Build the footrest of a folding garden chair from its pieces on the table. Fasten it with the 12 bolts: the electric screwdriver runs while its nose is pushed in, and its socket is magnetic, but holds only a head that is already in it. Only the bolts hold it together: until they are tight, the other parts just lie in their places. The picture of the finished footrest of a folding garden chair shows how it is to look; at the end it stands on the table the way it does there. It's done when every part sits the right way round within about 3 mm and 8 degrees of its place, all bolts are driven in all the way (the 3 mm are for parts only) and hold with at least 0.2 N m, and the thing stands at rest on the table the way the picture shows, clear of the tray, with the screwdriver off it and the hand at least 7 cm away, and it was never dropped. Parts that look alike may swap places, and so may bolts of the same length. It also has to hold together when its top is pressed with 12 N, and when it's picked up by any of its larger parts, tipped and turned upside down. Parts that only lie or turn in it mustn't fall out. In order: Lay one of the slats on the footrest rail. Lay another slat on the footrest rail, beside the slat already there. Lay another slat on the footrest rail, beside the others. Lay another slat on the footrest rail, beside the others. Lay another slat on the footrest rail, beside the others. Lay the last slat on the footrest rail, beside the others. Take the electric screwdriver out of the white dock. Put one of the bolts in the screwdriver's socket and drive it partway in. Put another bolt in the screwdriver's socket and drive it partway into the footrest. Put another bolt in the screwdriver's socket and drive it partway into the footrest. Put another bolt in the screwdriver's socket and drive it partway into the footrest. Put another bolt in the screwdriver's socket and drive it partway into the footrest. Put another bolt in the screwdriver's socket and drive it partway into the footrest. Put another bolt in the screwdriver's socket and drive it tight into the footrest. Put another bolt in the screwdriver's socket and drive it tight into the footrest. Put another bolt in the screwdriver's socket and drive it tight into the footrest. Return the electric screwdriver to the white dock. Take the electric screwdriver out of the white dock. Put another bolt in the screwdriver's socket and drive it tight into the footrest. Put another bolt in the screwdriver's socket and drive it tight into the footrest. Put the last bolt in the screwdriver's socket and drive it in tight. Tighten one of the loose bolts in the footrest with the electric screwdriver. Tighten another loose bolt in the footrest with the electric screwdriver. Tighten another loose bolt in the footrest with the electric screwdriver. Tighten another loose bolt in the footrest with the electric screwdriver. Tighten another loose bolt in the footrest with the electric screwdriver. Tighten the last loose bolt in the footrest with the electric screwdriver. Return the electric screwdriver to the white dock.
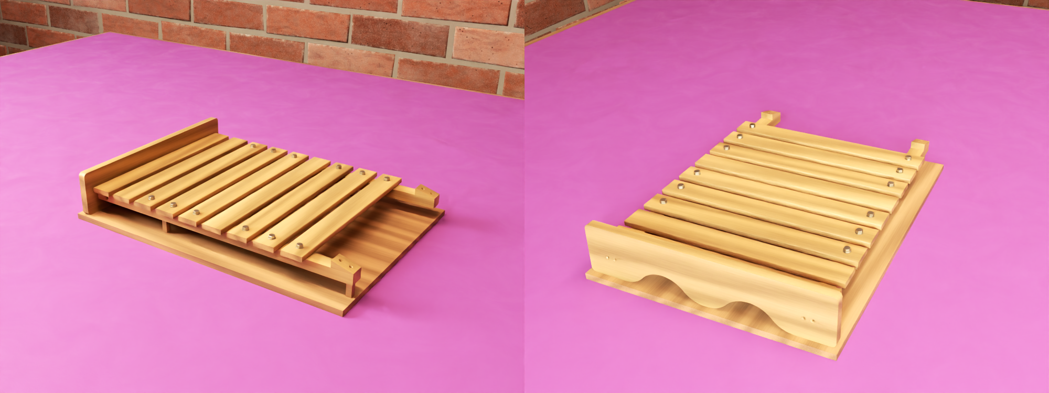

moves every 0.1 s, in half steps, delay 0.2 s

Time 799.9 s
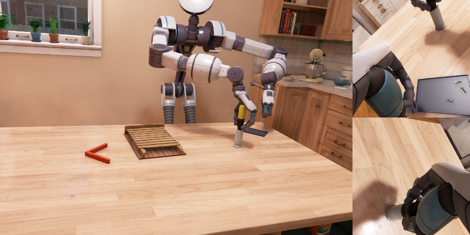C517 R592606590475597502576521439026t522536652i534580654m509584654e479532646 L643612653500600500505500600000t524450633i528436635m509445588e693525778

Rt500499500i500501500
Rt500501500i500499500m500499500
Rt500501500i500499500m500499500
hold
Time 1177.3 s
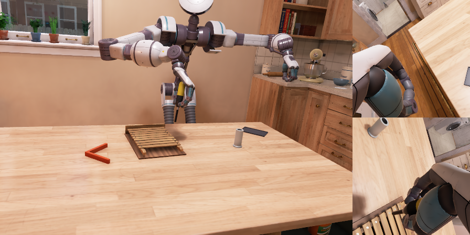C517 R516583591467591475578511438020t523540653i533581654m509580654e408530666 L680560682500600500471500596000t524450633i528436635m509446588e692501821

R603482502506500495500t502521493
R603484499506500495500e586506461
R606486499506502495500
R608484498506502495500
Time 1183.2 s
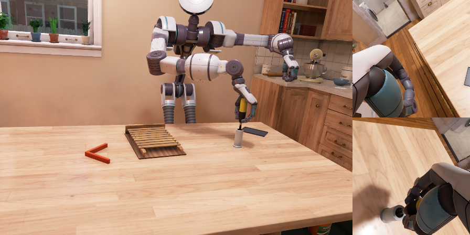C517 R591600589478598501577518439020t522540653i533581654m509580654e478544649 L680560682500600500471500596000t524450633i528436635m509446588e692501821

R499522501t501518494i499490497m499492497
R499512501t500508498i499496499m500496499
Rt500499500i500501500m501500500
Rm500501500
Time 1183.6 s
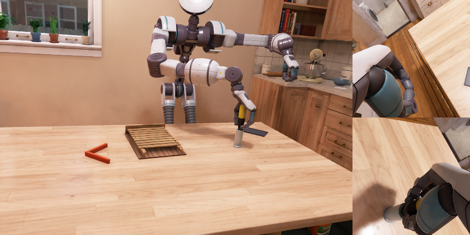C517 R591606589478598501577518439020t522540653i534581654m509580654e478546650 L680559682500600500471500596000t524450633i528436635m509446588e692501821

hold
hold
Rt500500499i499500500m500500499
Ri500501500m501501499
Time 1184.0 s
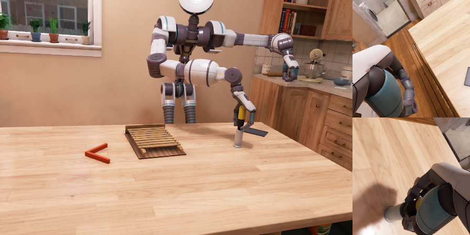C517 R591606589478598501577518439025t522537653i534583655m509582655e478546650 L680559682500600500471500596000t524450633i528436635m509446588e692501821

hold
hold
Rt500499500i500501499m500501499
Ri499501499
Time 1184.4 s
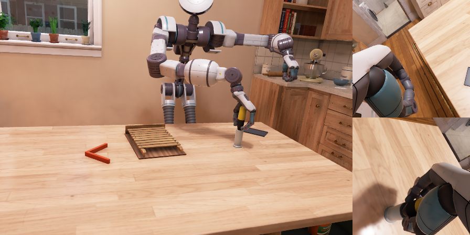C517 R591606589478598501577518439028t522536652i534585655m510584654e478546650 L680559682500600500471500596000t524450633i528436635m509446588e692501821

hold
Rt499497501i499501500m499501500
Rt500500501i500499500m499500500
Rt500499500i500499500
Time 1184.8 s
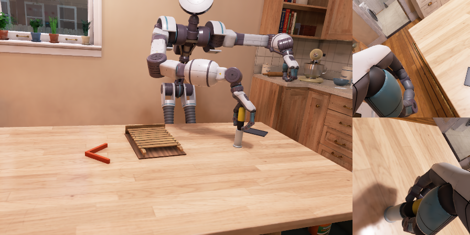C517 R591606589478598501577518439032t522534653i533587654m509586654e478546650 L680559683500600500471500596000t524450633i528436635m509446588e692501821

Rt500499500m500500501
Rt500496500
hold
hold
Ri501499501
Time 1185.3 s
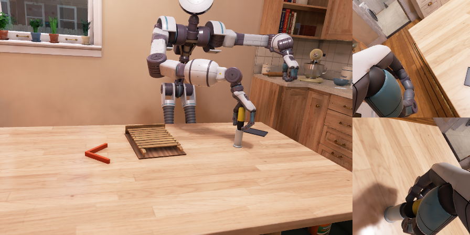C517 R591606589479598501577518439034t522531653i533587654m509586655e478546650 L680559683500600500471500596000t524450633i528436635m509446588e692501821

Ri501498501
hold
hold
hold
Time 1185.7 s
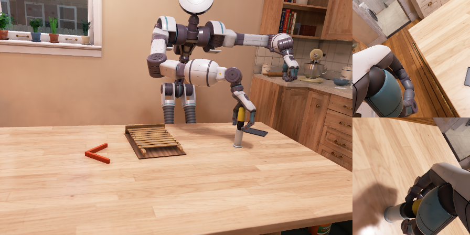C517 R591606589479598501577518439035t522531653i534586655m509586655e478546650 L680559683500600500471500596000t524450633i528436635m509446588e692501821

hold
Rt500498500i499500499m500501500
Rt500495500i499504499m500505500
Rt500492500i499509499m500508500
Rt500490500i500513500m500510500
Rt500489500i500512500m500511500
Rt500489500i500509500m500510500
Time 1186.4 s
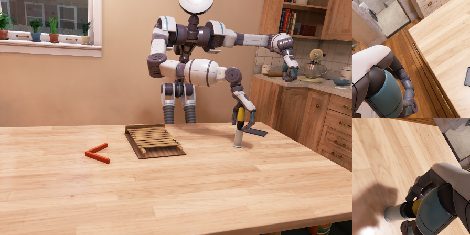C517 R591606589478598501577518439047t521525653i533592654m509592655e478546650 L680559682500600500471500596000t524450633i528436635m509446588e692501821

Ri500505500
Rt500496500
hold
hold
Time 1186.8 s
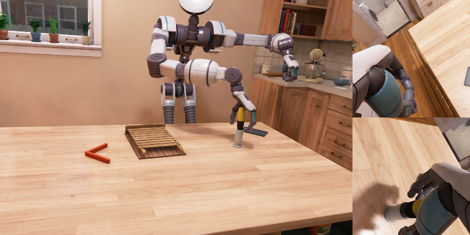C517 R591606589478598501577518439070t521513653i533603654m509603655e478546650 L680559682500600500471500596000t524450633i528436635m509446588e692501821

R500498500
R500488500
R500474500
R501450499
R501432499
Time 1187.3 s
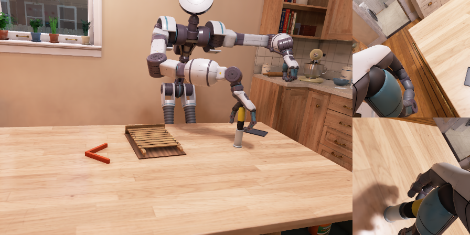C517 R591604589478598501577518439070t521512653i533603654m509603655e477545650 L680559682500600500471500596000t524450633i528436635m509446588e692501821

R499416499e497458484
R499416501
R499414501
R500416500
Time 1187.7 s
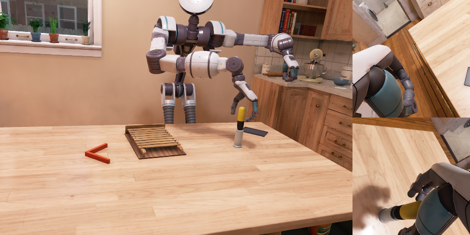C517 R591588589479598501577517439070t521512653i533603654m509603655e476538647 L680559683500600500471500596000t524450633i528436635m509446588e692501821

R500416497
R501422501e506456489
R501438501
R500456500
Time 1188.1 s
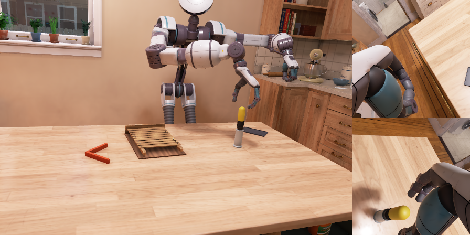C517 R591572589479598501577517439070t521512653i533603654m509603655e477530645 L680559683500600500471500596000t524450633i528436635m509446588e692501821

R500482500
R501492499
hold
hold
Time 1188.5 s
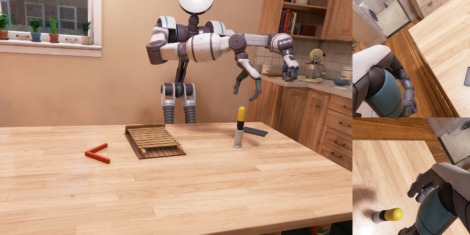C517 R591566589479598501577518439070t521512653i533603654m509603655e477527644 L680559683500600500471500596000t524450633i528436635m509446588e692501821

hold
hold
hold
hold
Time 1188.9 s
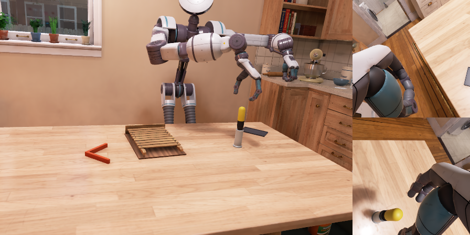C517 R591566589478598501577518439070t521512653i533603654m509603655e477527644 L680559683500600500471500596000t524450633i528436635m509446588e692501821

hold
hold
hold
hold
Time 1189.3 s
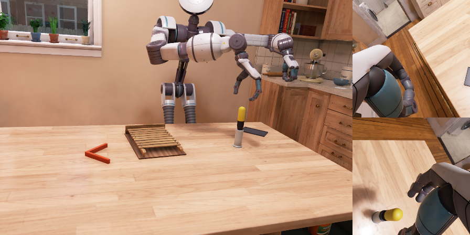C517 R591566589478598501577518439070t521512653i533603654m509603655e477527644 L680559682500600500471500596000t524450633i528436635m509446588e692501821

done
